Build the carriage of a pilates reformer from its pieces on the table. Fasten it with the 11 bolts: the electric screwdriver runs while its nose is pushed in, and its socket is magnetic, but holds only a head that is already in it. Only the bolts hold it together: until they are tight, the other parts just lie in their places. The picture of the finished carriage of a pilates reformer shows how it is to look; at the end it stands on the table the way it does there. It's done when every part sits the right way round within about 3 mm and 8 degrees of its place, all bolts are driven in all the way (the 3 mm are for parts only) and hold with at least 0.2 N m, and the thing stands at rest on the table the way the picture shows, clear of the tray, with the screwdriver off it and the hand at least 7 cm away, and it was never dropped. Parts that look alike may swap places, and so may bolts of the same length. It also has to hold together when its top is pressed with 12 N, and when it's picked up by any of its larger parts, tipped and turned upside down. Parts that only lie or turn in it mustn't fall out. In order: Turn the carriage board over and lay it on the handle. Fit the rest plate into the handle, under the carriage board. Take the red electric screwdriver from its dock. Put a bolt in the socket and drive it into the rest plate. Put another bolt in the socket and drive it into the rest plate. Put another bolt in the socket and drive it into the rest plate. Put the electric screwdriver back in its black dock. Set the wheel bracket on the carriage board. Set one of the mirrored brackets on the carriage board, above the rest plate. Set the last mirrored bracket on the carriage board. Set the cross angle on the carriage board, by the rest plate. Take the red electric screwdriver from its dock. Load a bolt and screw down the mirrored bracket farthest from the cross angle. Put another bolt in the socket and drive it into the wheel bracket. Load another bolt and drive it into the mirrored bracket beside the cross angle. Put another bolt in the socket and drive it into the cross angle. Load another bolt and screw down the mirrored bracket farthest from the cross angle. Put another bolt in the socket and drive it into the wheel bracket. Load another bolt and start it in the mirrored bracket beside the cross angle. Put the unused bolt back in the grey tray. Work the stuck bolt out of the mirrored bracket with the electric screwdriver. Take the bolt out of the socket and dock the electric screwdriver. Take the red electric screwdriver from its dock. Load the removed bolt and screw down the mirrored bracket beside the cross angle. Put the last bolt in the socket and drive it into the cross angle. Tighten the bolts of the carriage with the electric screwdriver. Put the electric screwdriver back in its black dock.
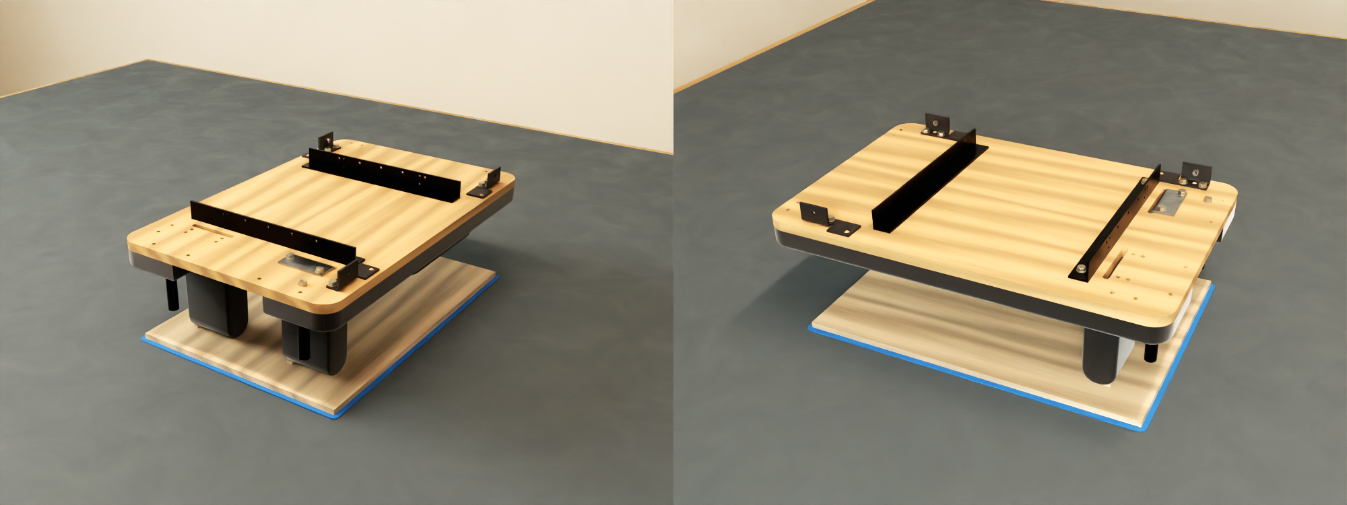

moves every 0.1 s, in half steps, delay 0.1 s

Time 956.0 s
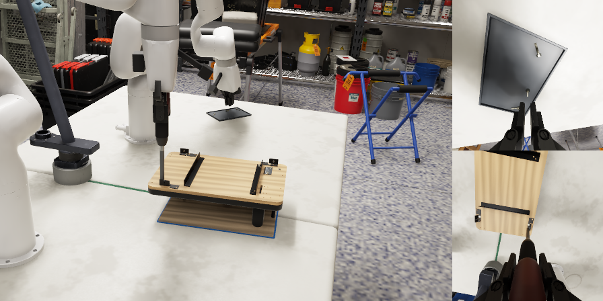C524 R468585487501600501500501400034e364519462 L509642688513598518418501557008e465516612

hold
L500504500
L501508498499498502500
L501514498501496503500
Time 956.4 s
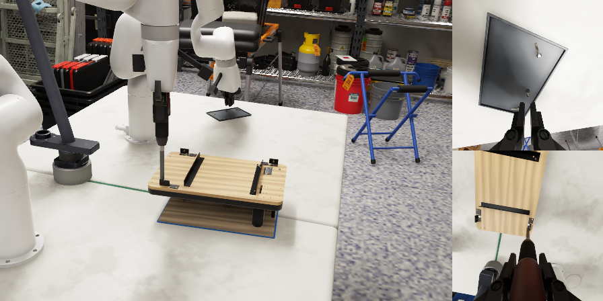C524 R468585487501600501500501400034e364519462 L509643688513598517417501556008e466517612

L500518500501496503500
L498522499499496502500
L498518499
L499514497
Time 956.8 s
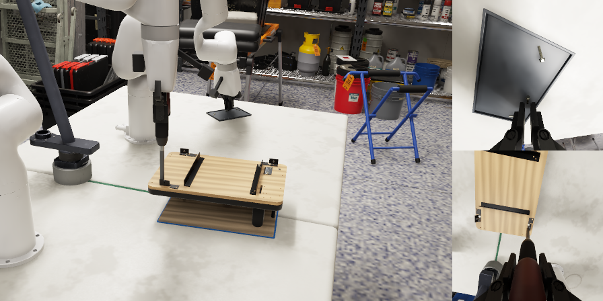C524 R468585487501600501500501400034e364519462 L509647688511598517416500554008e470519612

L500510500
hold
L502506501502500501492
hold
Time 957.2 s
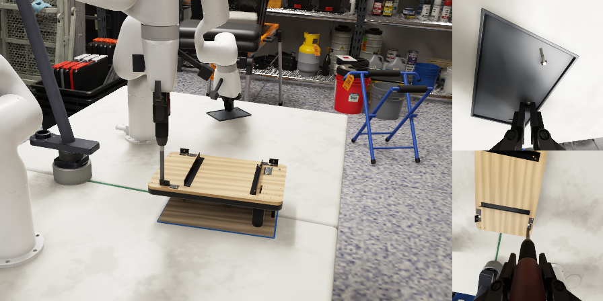C524 R468585487501600501500501400034e364519462 L509647688510598518416499554008e471519612

L500506500
hold
L496500500
hold
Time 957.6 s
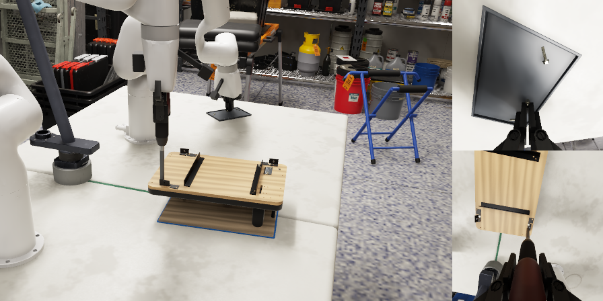C524 R468585487501600501500501400034e364519462 L509647688511598518416499554002e471519612

L499506502
hold
L500506500500500500500
hold
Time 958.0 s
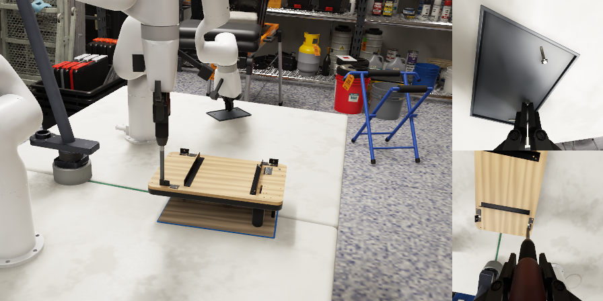C524 R468585487501600501500501400034e364519462 L509647688511598518416499554002e471519612

hold
L499502497
L499496497
L499488497
